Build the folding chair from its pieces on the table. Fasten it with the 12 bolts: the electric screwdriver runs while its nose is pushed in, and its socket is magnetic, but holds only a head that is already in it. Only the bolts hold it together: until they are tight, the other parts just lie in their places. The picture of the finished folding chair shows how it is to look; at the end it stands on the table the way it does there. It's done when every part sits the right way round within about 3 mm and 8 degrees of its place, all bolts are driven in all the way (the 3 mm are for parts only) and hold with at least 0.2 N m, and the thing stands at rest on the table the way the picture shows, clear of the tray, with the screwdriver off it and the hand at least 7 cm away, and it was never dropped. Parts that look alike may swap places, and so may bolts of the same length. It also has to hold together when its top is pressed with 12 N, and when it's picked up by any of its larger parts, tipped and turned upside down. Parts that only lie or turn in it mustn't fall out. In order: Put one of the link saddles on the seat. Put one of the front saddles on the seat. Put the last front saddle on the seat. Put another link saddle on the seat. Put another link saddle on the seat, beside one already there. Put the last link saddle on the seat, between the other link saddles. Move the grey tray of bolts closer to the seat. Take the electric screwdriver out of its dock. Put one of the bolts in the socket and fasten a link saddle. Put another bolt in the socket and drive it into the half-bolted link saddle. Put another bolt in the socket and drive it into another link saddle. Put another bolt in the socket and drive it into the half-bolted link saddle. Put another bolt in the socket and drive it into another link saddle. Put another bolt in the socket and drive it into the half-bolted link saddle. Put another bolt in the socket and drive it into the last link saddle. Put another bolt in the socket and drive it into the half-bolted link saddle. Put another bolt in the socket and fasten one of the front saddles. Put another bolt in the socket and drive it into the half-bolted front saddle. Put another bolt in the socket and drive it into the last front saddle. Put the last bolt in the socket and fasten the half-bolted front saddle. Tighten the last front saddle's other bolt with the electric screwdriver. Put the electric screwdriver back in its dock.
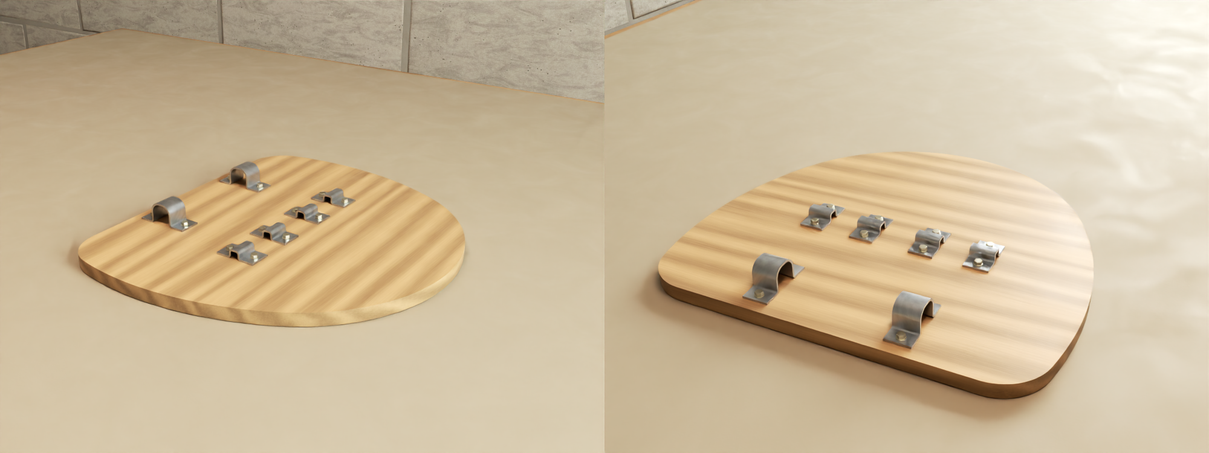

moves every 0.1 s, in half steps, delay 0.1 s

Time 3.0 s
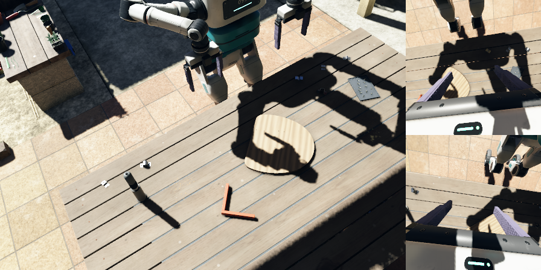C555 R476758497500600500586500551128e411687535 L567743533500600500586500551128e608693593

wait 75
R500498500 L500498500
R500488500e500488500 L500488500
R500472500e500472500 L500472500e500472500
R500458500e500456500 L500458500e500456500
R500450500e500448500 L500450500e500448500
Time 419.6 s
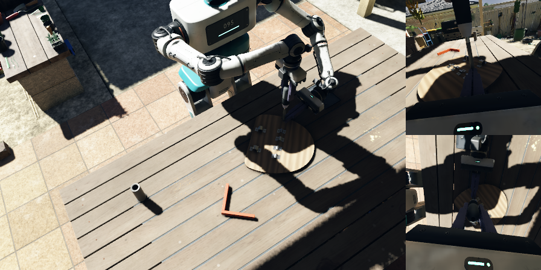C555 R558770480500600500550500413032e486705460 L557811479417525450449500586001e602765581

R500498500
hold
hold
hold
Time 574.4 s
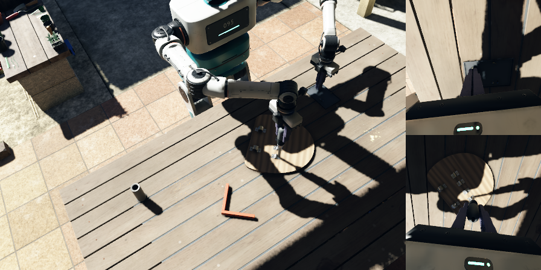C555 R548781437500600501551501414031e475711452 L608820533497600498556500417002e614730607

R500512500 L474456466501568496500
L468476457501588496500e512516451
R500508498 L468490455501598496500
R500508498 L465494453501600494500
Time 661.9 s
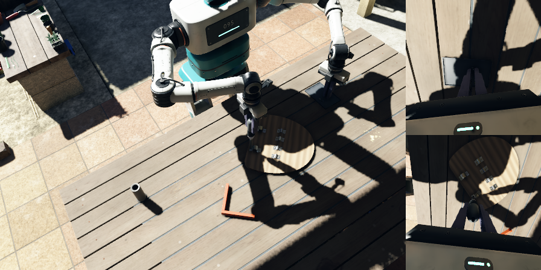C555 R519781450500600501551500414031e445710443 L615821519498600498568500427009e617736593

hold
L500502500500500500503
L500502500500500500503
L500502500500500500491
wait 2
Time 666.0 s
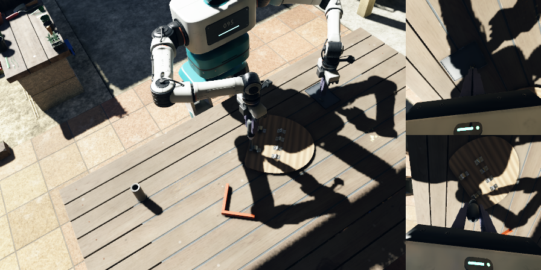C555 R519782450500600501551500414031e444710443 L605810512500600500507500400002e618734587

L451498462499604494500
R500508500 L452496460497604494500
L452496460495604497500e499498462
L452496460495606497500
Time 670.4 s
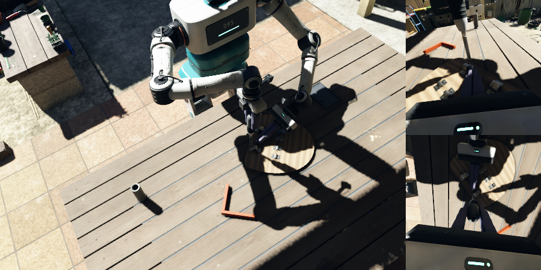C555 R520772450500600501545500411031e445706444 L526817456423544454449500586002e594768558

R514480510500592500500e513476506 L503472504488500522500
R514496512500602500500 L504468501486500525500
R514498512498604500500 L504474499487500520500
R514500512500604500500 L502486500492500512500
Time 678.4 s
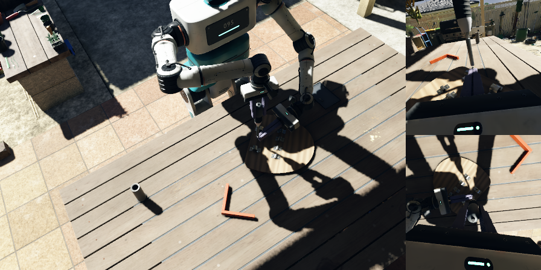C555 R527767456500600500404500473031e453697447 L527811457417525450449500586002e590774563

R504508499
R504508499
R502506500500492500500
R500502500500456500500 L500500500
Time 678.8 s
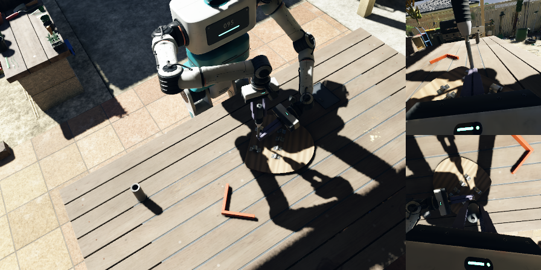C555 R527769456500600500404500472031e453698447 L527811457417525450449500586002e590774563

R500500502500420500500
R501500504500406500500
R501500504500404498500
R503500504500404500500
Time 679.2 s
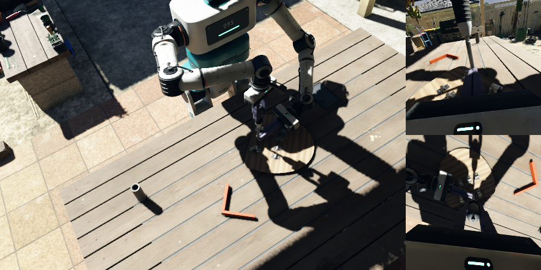C555 R528769456500600500435500424031e454700446 L527811457417525450449500586002e590774562

R503498504500404500500
R501498504502402500500e498504498
R500498502502402498500
R498498502502404500500
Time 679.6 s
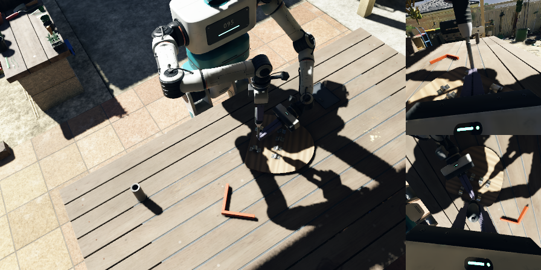C555 R528769457500600500503500400031e454702446 L527810457417525450449500586001e590774563

R501498504500414500500
R501500504500448500500
R500500502502482500500
hold
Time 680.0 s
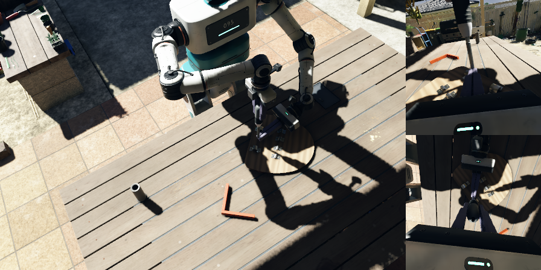C555 R528770457500600500550500414031e454703445 L527811457417525450449500586002e590773563

R500498502
hold
hold
hold
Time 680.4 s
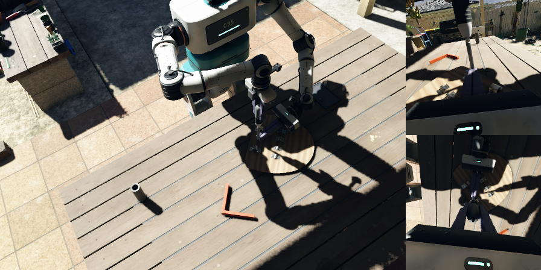C555 R528770457500600500551500414031e454704445 L527811457417525450449500586002e590773563

R500498502502504500500
R500498500502536500500
R502498498502574500500
R502498498502594500500
R500498498500598500500e498486502
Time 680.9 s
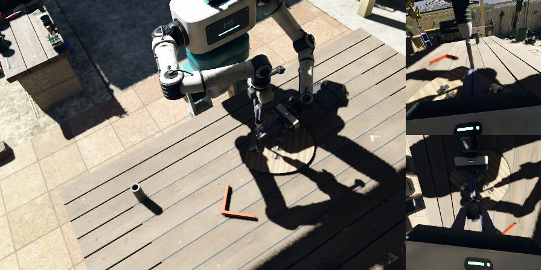C555 R528770457500600500525500403031e454703445 L527811457417525450449500586001e590773562

R500498498500596500500
R499498496500596500500
R499498496500596500500
R498498498500596500500
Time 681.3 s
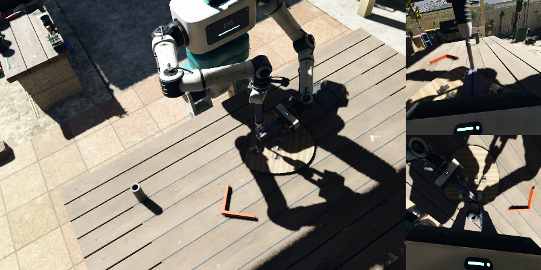C555 R528770456500600500446500416031e454700446 L527811457417525450449500586001e590774562

R498498498500598500500
R497498496500592500500e499484504
R498498498500560500500
R498500500498522500500
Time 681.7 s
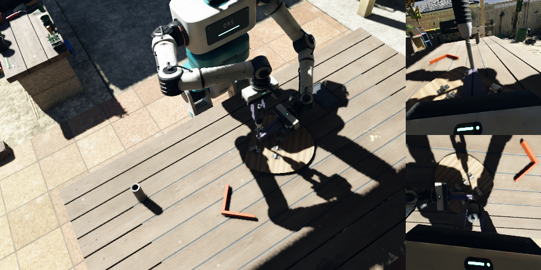C555 R527770456500600501407500464031e453699446 L527811457417525450449500586002e590774562

R500500502
hold
hold
hold
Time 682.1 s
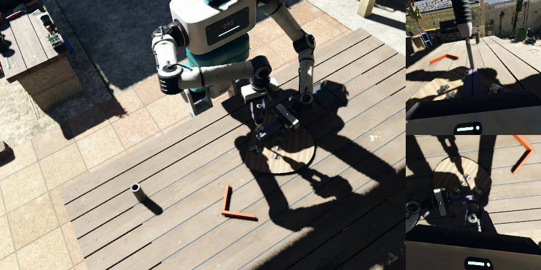C555 R527770456500600500404500473031e453698447 L527811457417525450449500586001e590774563

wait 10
L500500500500500500514
R500498500 L500500500500500500508
R502496502
R502496502500502500500 L514496508
L530490519
L541476527
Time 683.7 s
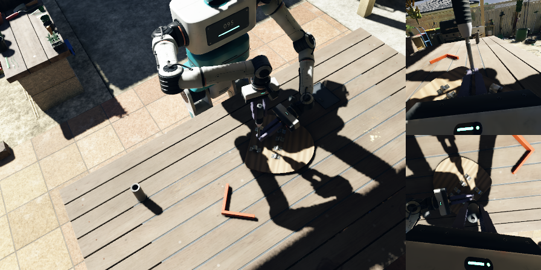C555 R528770456500600500404500473031e454698447 L528810457417525450449500586008e591774563

R500498500500498500500 L546460531
R499500496500480500500 L539460526
R501500492500454500500 L527468518
R502500487500428500500 L514482508
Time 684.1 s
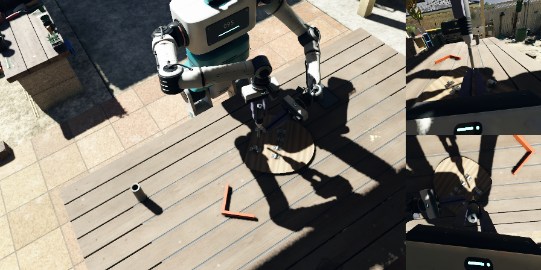C555 R528770456500600500405500467031e453698447 L537804463417525450448500586008e597770570

R502498486500408500500 L507494503
R501498484500398500500
R501498484500396500500
R501498484500394500500
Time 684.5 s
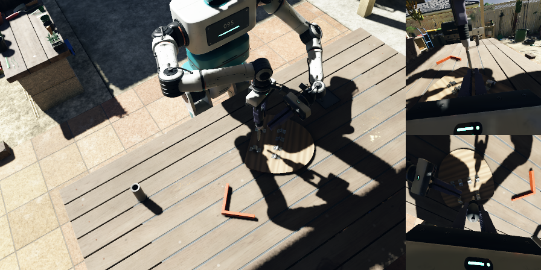C555 R528770453500600500444500417031e453701446 L539801464417525450449500586008e599768571

R501498484500394500500e498506498
R501502484500394500500
R501508484500398500500
R500526488500430500500
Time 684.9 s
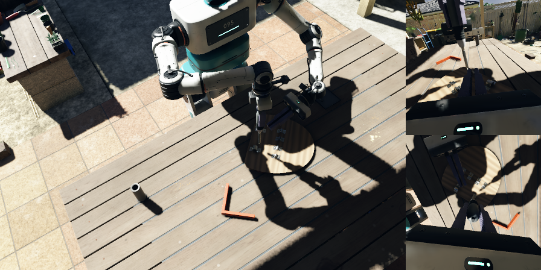C555 R528770449500600500520500402031e453703445 L539801464417525450449500586008e598768571

R499544494500470500500
R498540500500492500500
R500522502
hold
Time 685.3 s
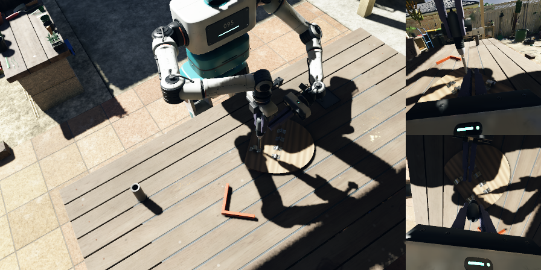C555 R528778448500600501550500414031e453708445 L539801464417525450449500586008e598768571

R500500500
hold
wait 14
L505500503502500498500
R504500499 L521504517506500491500
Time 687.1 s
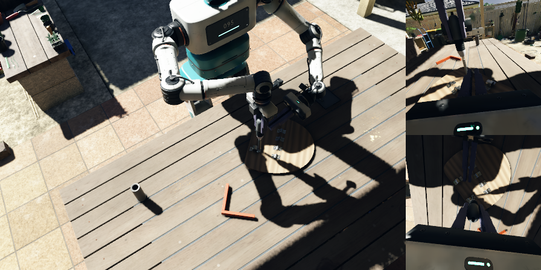C555 R528779448500600500550500414031e453709445 L539801464417525450449500586008e598768571

R506502499 L540508534513500480500
R504504499 L560512550519500470500
R502504502 L575514560524500463500
R499502504 L584512564525498459500
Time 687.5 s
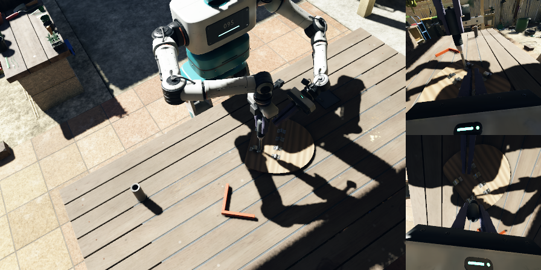C555 R529780447500600500550500414031e454709445 L547803471422541453448500586008e605761576

R497502505 L590508563525498459500
R495502505 L591508565527500459500
R492502503 L589510566527500459500
R492502499 L587510568527500459500
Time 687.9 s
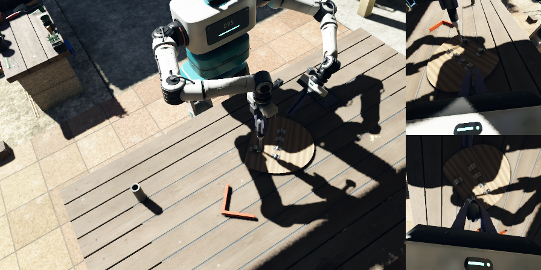C555 R529780448501600500550499414031e453709445 L566805485440571463447500585008e614746584

R493502495 L588510572527500459500
R497502494 L588510572527500459500
L588510572527500459500e508466511
R504496499 L590508572527498459500
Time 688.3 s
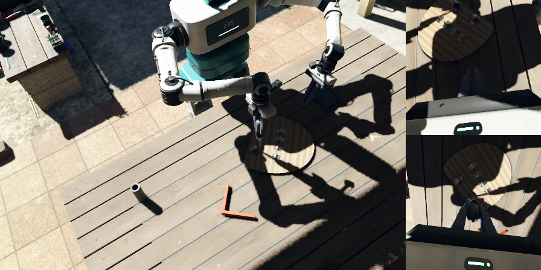C555 R528780447501600500550500414031e452709444 L586808500466591478446500584008e617737589

R506496499 L591506569527498459500
R506496501 L580514561526500463500
R505496503 L564526550521500470500
R501496504 L533536527513500483500
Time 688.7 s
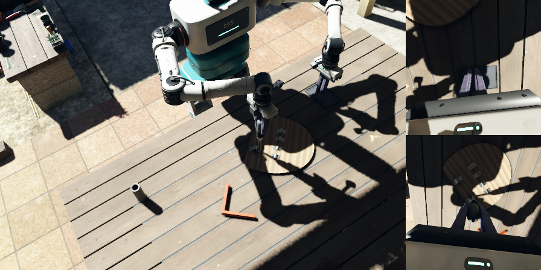C555 R529780447500600501550501414031e454709445 L605810515495600496445500584008e618732591

R499498504 L510538508
L500524500
R496498501
R496498499
